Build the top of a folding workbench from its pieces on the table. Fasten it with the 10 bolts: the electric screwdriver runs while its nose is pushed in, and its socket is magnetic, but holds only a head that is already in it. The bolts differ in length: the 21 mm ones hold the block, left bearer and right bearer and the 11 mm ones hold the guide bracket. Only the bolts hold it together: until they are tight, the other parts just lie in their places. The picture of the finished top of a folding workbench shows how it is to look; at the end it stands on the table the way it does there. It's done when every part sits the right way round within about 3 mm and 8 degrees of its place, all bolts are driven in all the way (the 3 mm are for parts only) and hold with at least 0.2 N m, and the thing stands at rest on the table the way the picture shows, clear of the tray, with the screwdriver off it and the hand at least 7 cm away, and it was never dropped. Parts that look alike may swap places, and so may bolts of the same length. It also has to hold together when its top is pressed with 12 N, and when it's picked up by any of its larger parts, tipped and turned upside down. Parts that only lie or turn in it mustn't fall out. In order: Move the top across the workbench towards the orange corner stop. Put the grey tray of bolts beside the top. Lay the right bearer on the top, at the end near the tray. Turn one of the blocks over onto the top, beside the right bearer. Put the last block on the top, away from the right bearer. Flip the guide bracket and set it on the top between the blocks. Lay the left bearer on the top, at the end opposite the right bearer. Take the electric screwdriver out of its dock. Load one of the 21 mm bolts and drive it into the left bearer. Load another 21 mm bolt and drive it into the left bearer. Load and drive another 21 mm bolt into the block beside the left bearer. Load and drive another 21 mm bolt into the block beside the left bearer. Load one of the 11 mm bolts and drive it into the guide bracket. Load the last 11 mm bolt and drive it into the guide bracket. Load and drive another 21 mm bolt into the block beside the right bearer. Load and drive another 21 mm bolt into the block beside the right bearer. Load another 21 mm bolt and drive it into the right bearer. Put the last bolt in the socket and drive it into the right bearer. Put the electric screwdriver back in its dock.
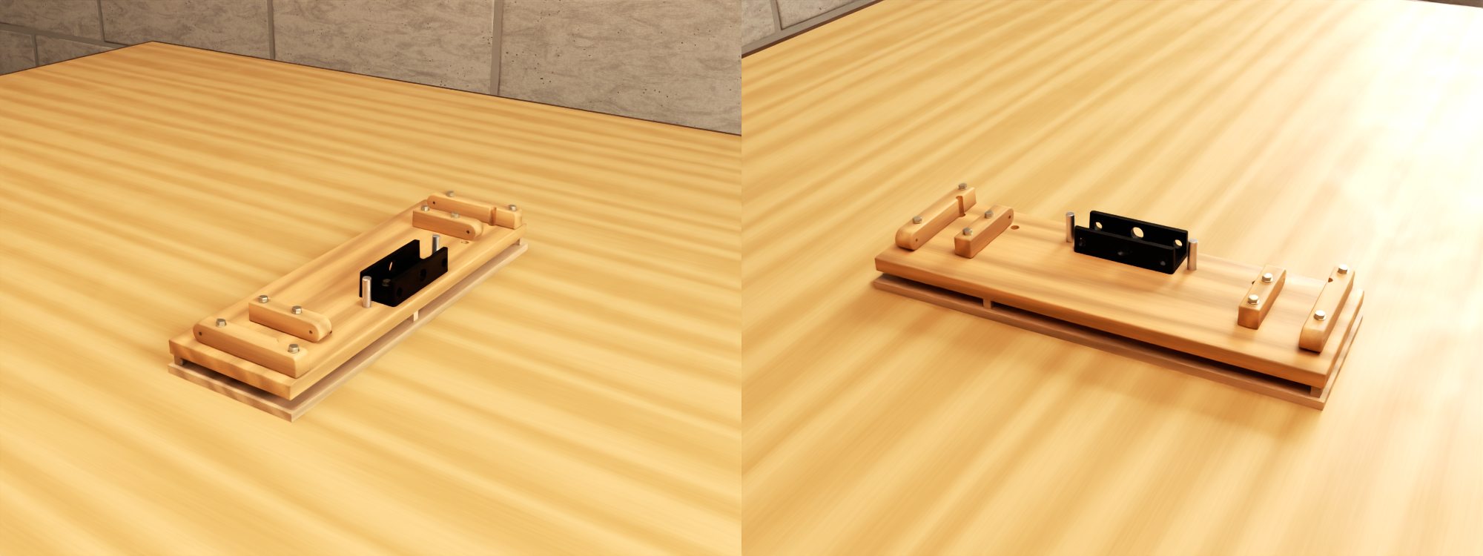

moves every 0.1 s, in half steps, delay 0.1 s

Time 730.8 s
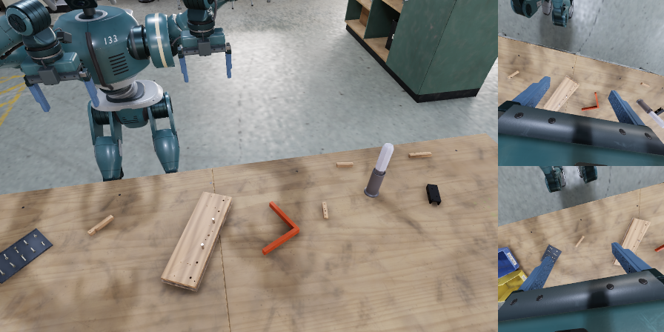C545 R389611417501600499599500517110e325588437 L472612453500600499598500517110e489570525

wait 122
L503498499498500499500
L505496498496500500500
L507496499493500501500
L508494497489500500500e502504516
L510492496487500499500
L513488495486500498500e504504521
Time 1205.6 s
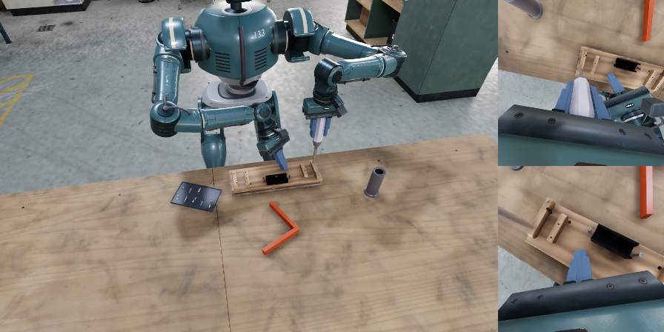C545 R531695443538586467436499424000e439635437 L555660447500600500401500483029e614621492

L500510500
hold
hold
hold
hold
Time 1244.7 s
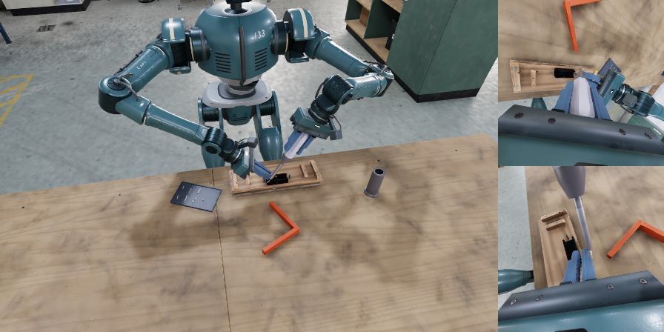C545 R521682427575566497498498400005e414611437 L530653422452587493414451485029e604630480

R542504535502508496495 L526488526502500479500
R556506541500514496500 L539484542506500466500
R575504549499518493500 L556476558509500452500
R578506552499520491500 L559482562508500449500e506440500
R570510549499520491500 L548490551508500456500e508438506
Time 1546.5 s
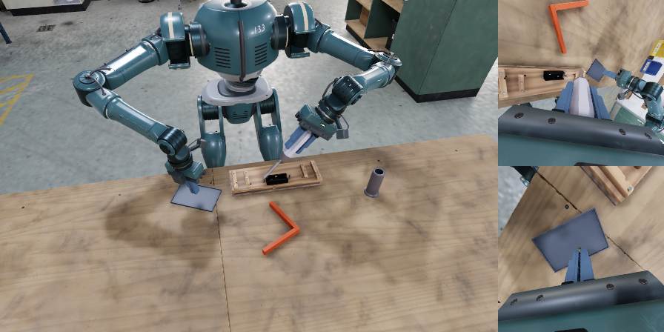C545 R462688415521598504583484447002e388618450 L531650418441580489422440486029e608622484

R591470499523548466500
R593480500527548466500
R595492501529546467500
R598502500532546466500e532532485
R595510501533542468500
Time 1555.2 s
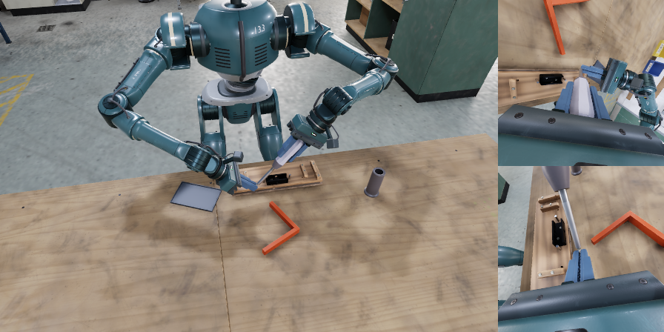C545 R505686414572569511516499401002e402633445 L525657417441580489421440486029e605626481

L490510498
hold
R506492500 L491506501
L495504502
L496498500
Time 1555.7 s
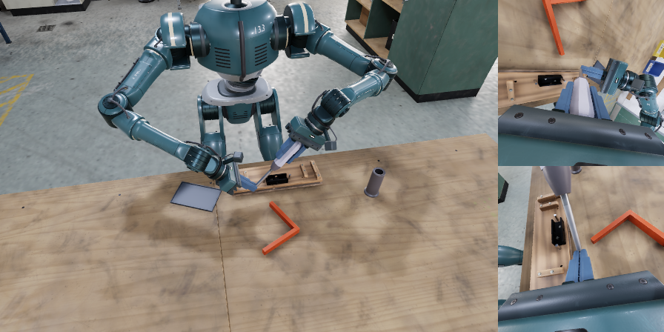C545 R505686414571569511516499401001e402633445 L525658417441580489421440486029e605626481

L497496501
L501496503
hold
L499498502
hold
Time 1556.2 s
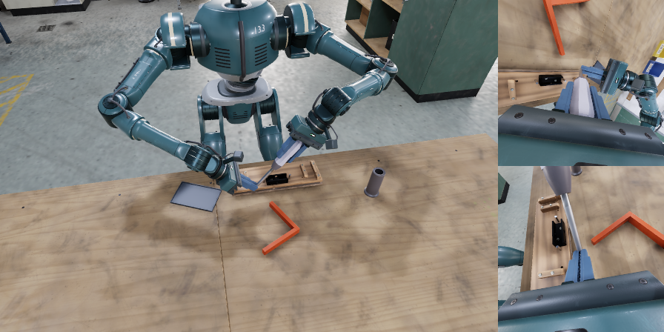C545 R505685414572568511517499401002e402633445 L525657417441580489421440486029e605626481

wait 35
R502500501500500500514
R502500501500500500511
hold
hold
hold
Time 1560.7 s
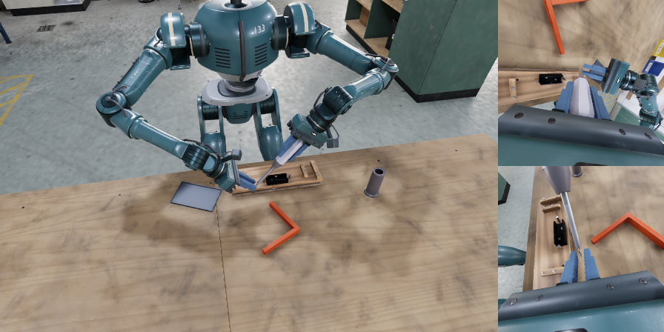C545 R503683414572568511516499401013e399631446 L526656418441580489422440486029e606625482

R486488498501500498495 L506488500
R486494507 L494492504500500496500
R484502517502500496490 L481494509501500492500
R475508529501500492500 L463492517503500484500
R464512539502500490500 L449490522505500478500
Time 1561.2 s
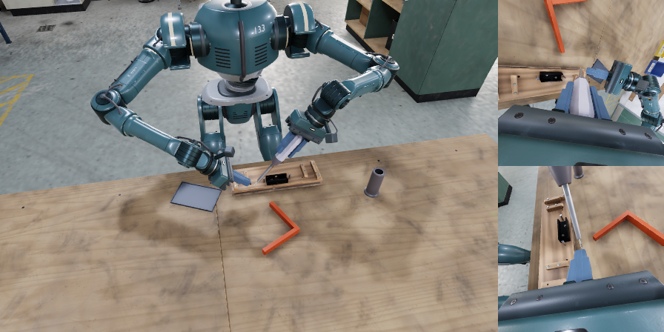C545 R499682417574566512516499401000e394632449 L523654420446583490418445485029e604622479

R462518545503500488500 L431488530505500472500
R464524544503500488500 L422488537505500467500
R471528533501500492500 L418486539505500463500
R481528520500498494500 L421482538507502464500
R492524510 L422482537506502466500
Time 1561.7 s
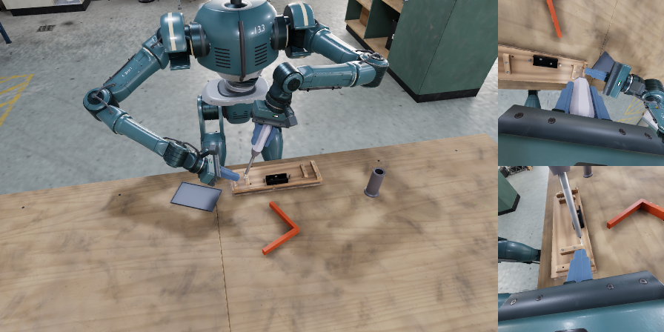C545 R490688426580559513517499401000e385636458 L504651429474596495405473484029e585612463

R496518505 L422484535505500467500
R499510502 L432490532503500471500
R499506502 L445498529504500476500
L464510519503500484500
L478516510502500490500
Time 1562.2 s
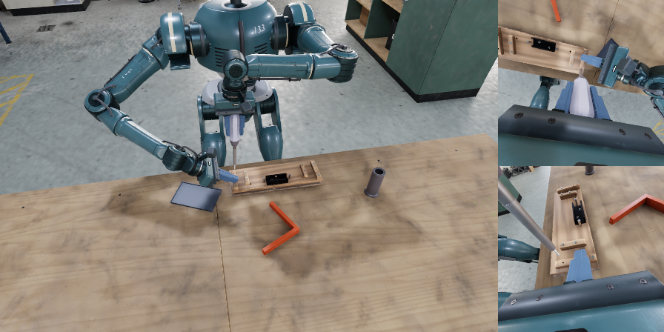C545 R490690427580559513517499401000e385637459 L487650436498600498401498483029e561603455

R500506500 L490516502
L497514501
hold
L501504498
hold
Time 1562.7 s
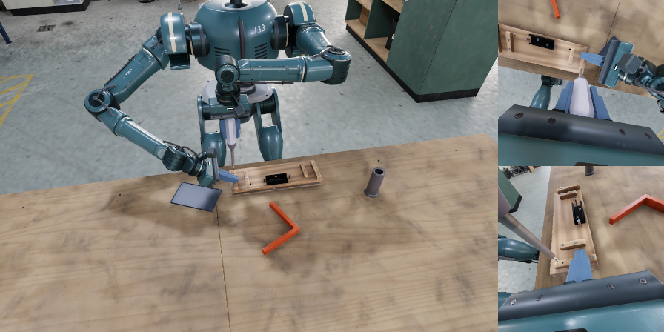C545 R490690427580558513517499401000e385638459 L486653437500600499401500483029e560605454

hold
hold
hold
hold
hold
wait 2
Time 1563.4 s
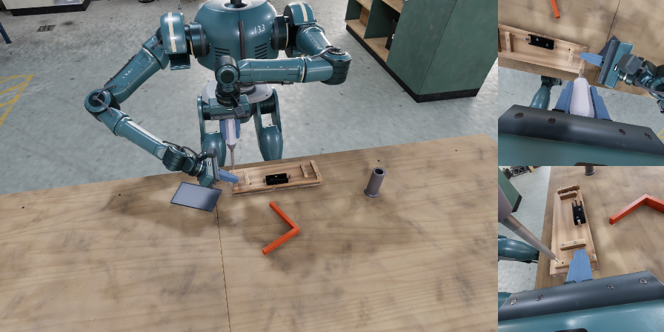C545 R490690427580558513517499401000e385638459 L486653437500600499401500483029e560605454

hold
hold
hold
hold
hold
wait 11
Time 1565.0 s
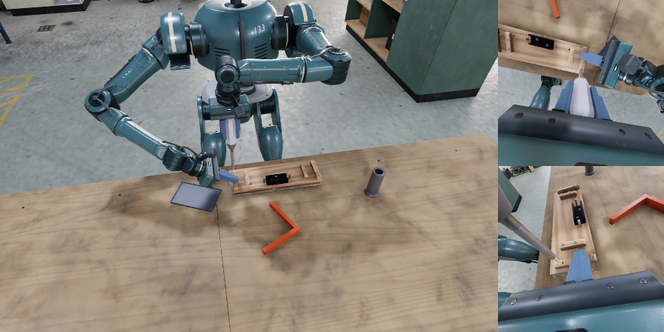C545 R490690427580558513517499401000e385638459 L486653437500600499401500483029e560605454

hold
hold
hold
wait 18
L502500496
L500502494
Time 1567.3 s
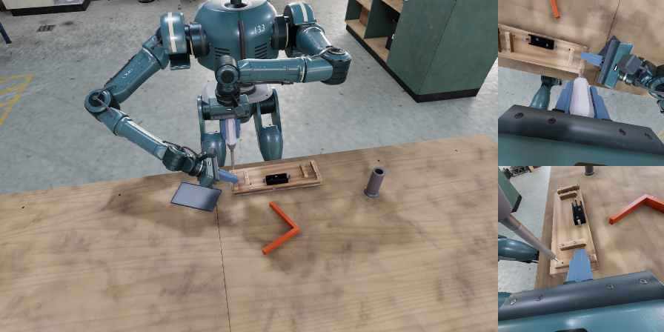C545 R490690427580558513517499401000e385638459 L486653436500600499401500483029e560605454

L500504494
L500504496
L501504498
L501506498
L500506500
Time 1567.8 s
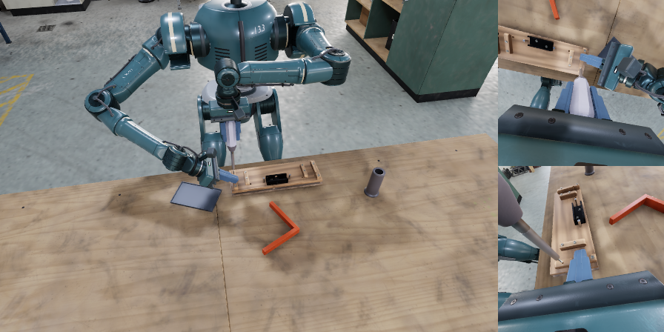C545 R490690427580558513517499401000e385638459 L486655435500600499401500483029e560606454

L500504500
L500504500
L500504500
L500504500
hold
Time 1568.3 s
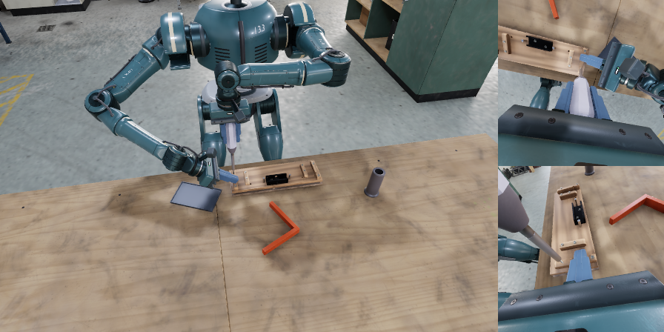C545 R490690427580558513517499401000e385638459 L486656435500600499401499483029e560606454

hold
hold
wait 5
L500502500
L500506500
L500508500
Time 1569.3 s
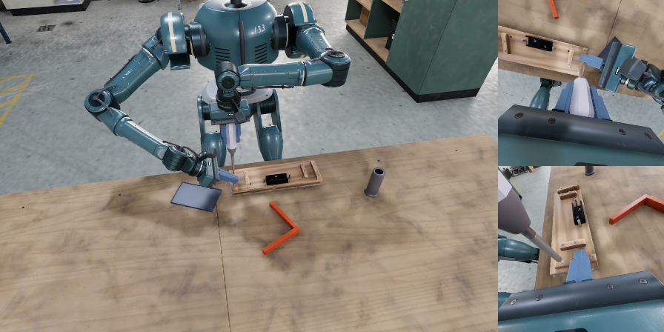C545 R490690427580558513517499401000e385638459 L486657435500600499401500483029e560607454

L501506498
L501506498
L500506500
L500506500
L500506500
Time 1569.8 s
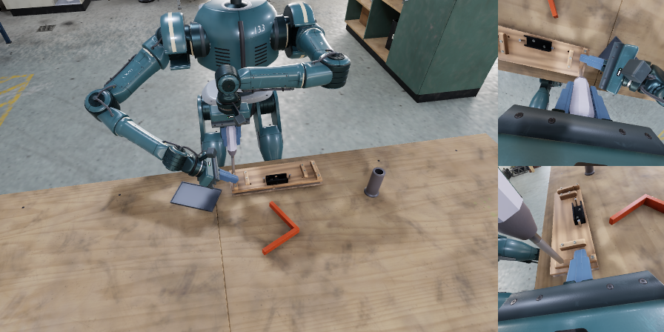C545 R490690427580558513517499401000e385638459 L486659435500600499401499483029e560608454

L500508500
hold
hold
L500508500
hold
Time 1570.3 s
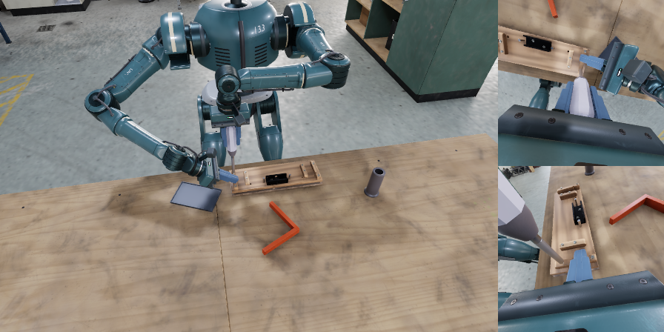C545 R490690427580558513517499401000e385638459 L486659435500600498401499483029e560608454

hold
hold
L500508500
hold
hold
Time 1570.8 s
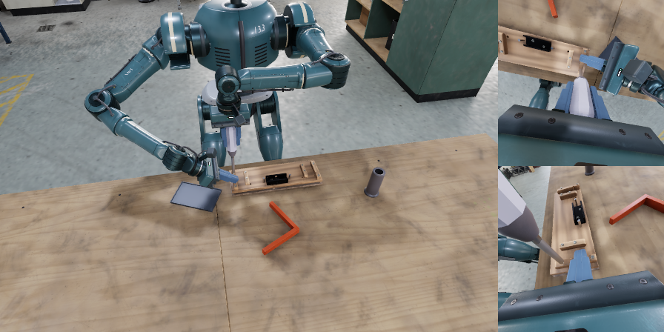C545 R490690427580558513517499401000e385638459 L486659435500600498401499483029e560608454

hold
L500508500
hold
hold
L500508500
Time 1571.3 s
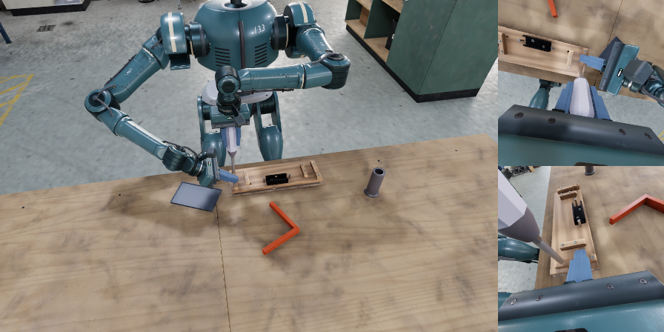C545 R490690427580558513517499401000e385638459 L486660435500600498401499483029e560608454

hold
hold
L500508500
hold
hold
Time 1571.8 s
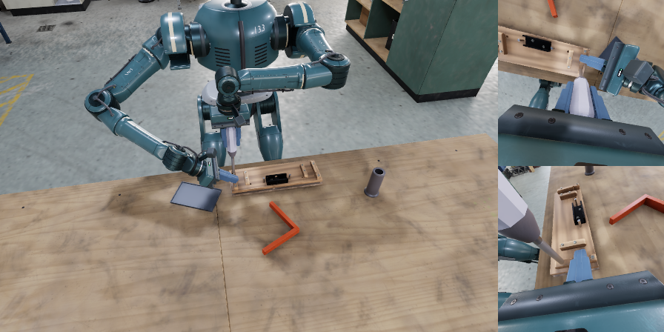C545 R490690427580558513517499401000e385638459 L486660435500600498401499483029e560608454

L500508500
hold
hold
L500508500
hold
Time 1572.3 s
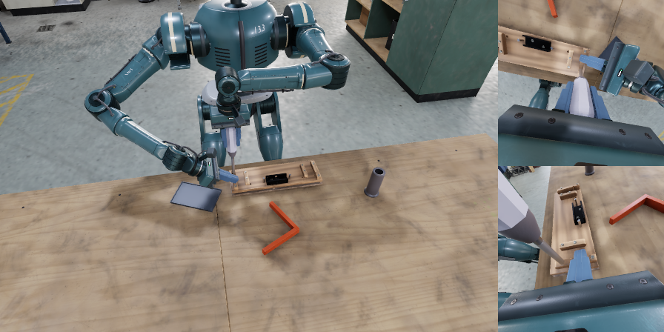C545 R490690427580558513517499401000e385638459 L486660435500600498401499483029e560608454

L500510500
hold
hold
hold
hold
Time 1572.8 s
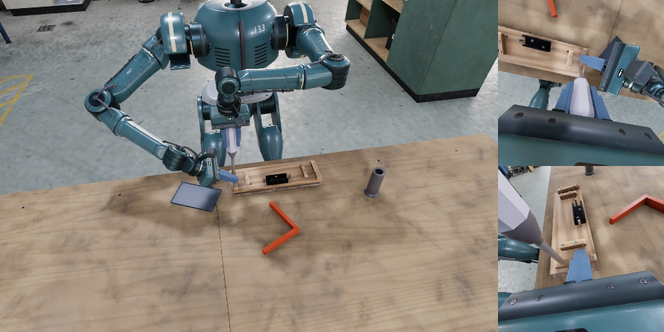C545 R490690427580558513517499401000e385638459 L486660435500600498401499483029e560608454

hold
hold
hold
L500508500
hold
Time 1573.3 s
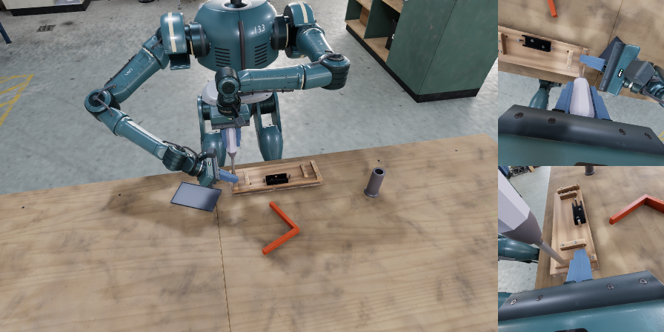C545 R490690427580558513517499401000e385638459 L486660435500600498401499483029e560609454

L502510501
hold
hold
hold
L500508500
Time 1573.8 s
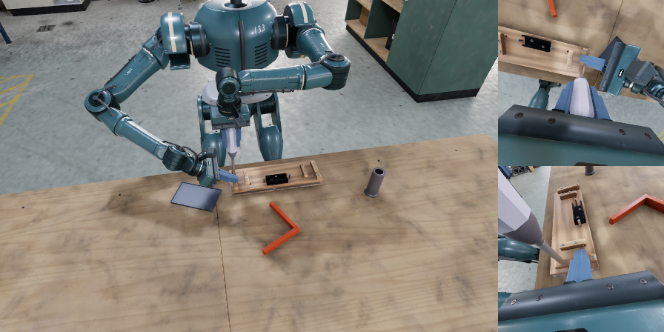C545 R490690427580558513517499401000e385638459 L486661435499600498401499483029e560609454

hold
hold
L500510500
hold
hold
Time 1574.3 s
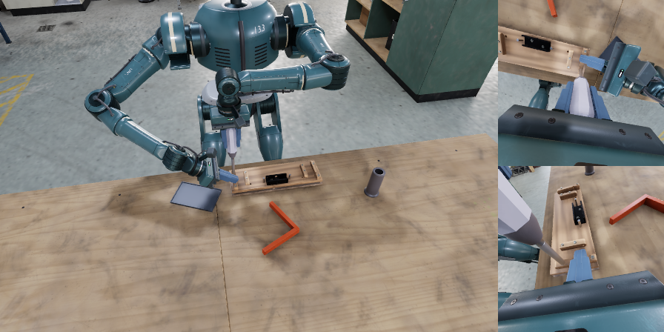C545 R490690427580558513517499401000e385638459 L486661435500600498401499483029e560609454

hold
hold
hold
hold
L502510501
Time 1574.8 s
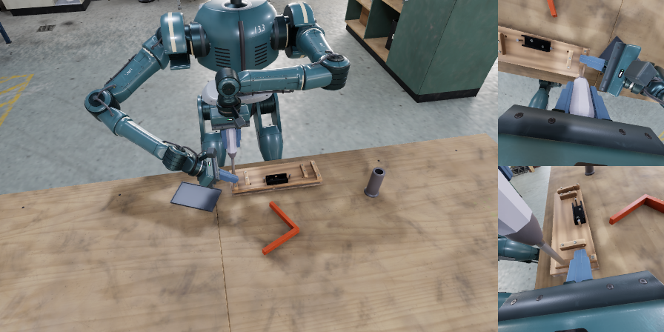C545 R490690427580558513517499401000e385638459 L486661435500600499402499482029e560609454

hold
hold
hold
L500508500
hold
Le498494499
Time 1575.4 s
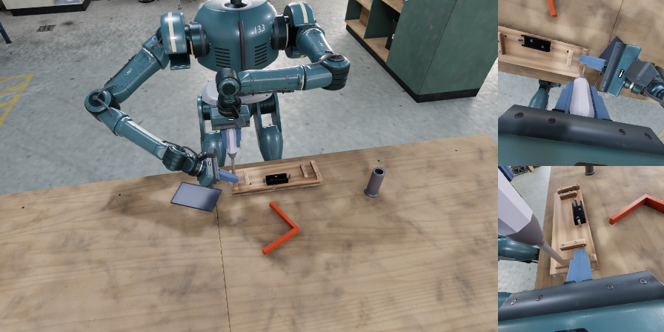C545 R490690427580558513517499401000e385638459 L486661435500600498401499483029e560609454

hold
hold
hold
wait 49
L501506498
L501500498
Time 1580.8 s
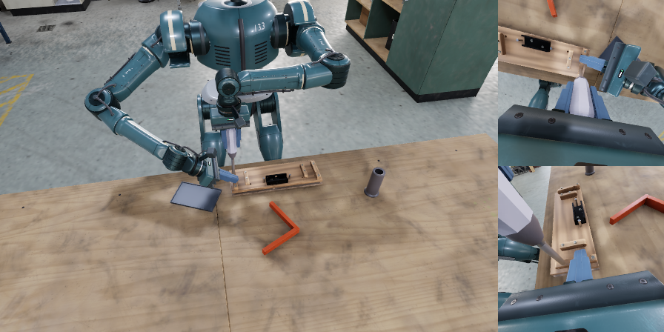C545 R490690427580558513517499401000e385637459 L486661435500600498401499483029e560608454

L500494500
L500488500
L499480502
L499470502
L499474502
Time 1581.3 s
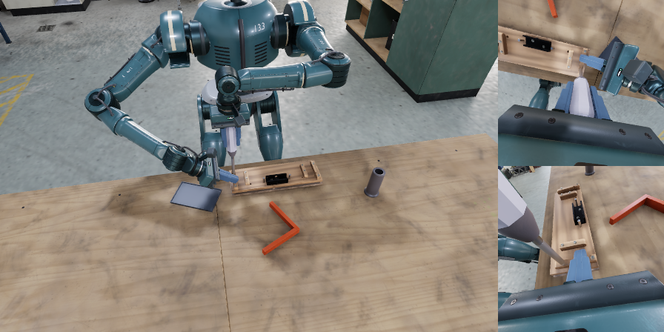C545 R490690427580558513517499401000e385637459 L486658436500600499401499483029e560606454

R497502501 L503482499
R497496501 L514486497
R497486501500502504514 L530486495
R499472502502506510509 L550480495
R496460505506512518514 L568474494
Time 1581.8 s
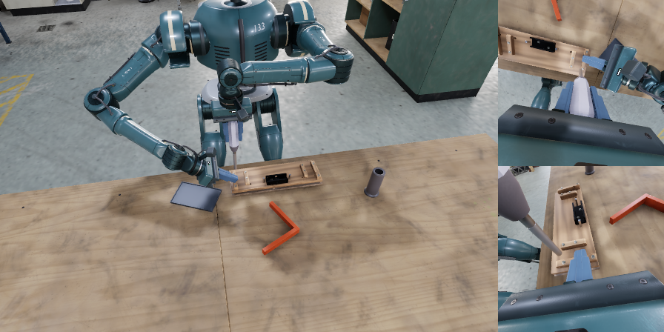C545 R489688427579560513516499401006e384634458 L491654435500600499401499483029e565604455

R488452508508520527500 L582468491
R481448514511528535514 L589466490
R478446517512534544500 L593466489501500498500
R475446518510542548508 L596468488
R475444518508546549500 L599474487
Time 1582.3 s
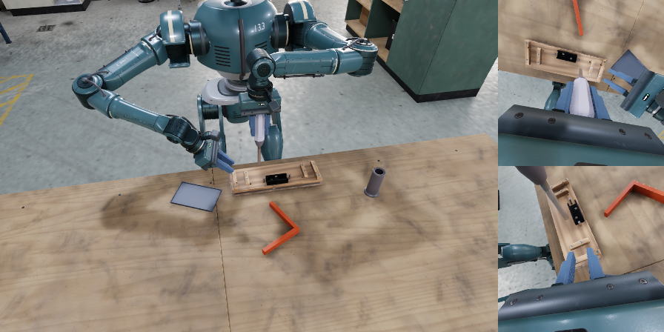C545 R485675430559580502491509401027e383617454 L513645432500600499401500483029e584601463

R474446515505546545500 L601482488
R477452512501542539500 L602488489
R482460512500536530500 L602492489
R487470510500526522500 L601496488
R491482507501516513500 L601498486
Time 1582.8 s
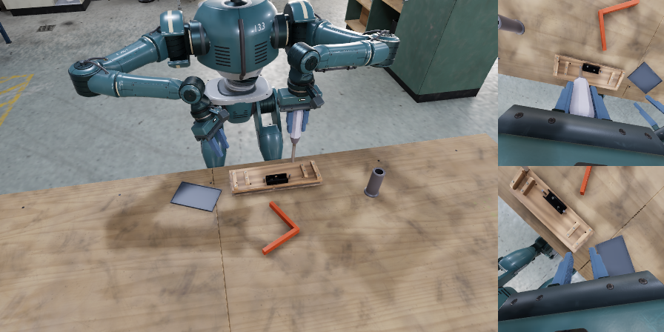C545 R479663433527595487454501411030e390606448 L540642429500600499401500483029e601602475

L601496486
R500498500501502503500 L603494487
R500500500 L601494486
L601494486
L599494487
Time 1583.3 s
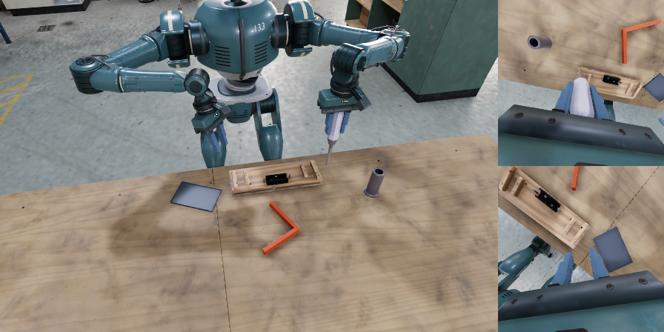C545 R479661434522597486449499414030e391605447 L567641426500600499401500483029e611603487

L598496489
L599498487
L597498486
L585498488
L568500492e506494511
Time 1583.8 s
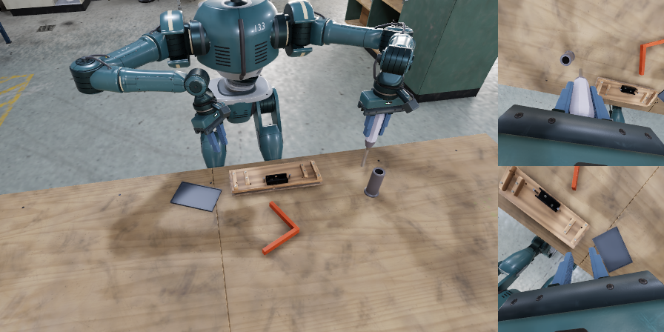C545 R478661434522597486450499414030e391605447 L593641423500600499401500483029e615604493

L547500496
L529498497
L513498499
hold
hold
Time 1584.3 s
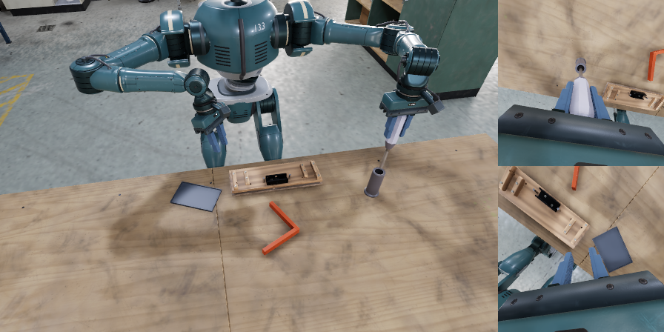C545 R478661434522597486450499414030e391605447 L602641422500600499401500483029e616603495

hold
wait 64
L500502500
L500508500
L499520502
L499530502
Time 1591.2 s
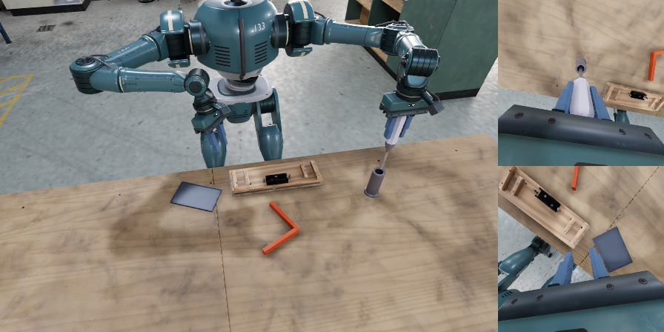C545 R478661434522597486450499414030e391605447 L602642422500600499401500483029e616604495

L500542500
L500550500
L500556500
L500558500
L502554501
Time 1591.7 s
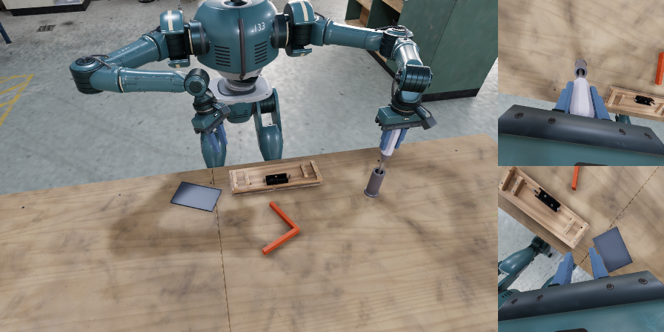C545 R478661434522597486450499414030e391605447 L602655422500600499401500483029e617609496

L501546503
L499534502
L500524500
L500516500
L500512500
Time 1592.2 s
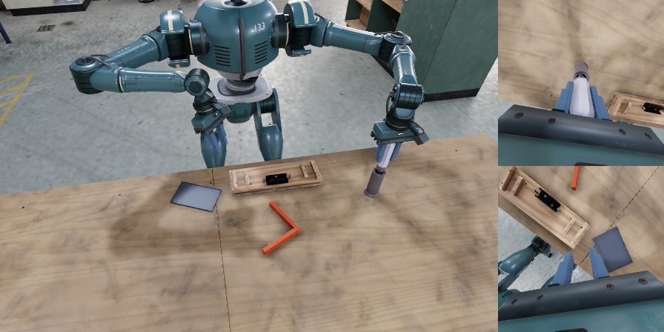C545 R478661434522597486450499414030e391605447 L602666422500600499401500483029e617612497

L500510500
L500508500
L500504500
L500502500
hold
